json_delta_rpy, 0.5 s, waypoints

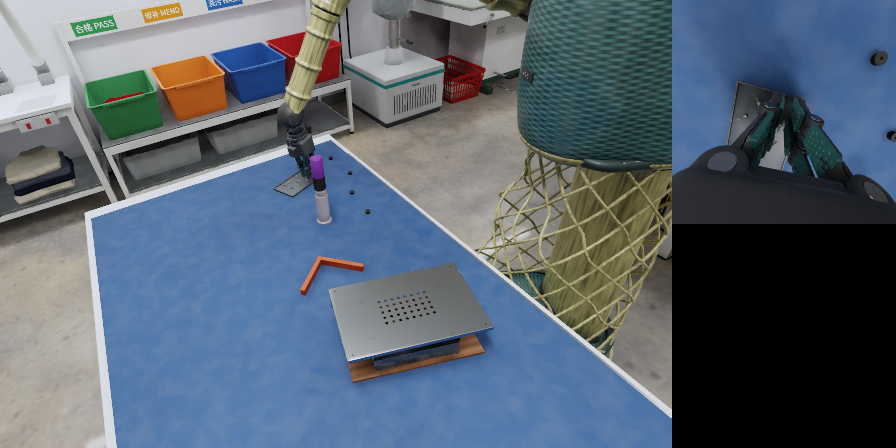R 788 -303 38, -13 -12 -98, -71 70 1, 12. Base. Camera 724 1043 831, -1 -79 -61, -99 8 -9

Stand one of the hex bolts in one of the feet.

{"arm": {"position": {"x": -1.9, "y": 1.3, "z": -14.3}, "grip": 0.12}}
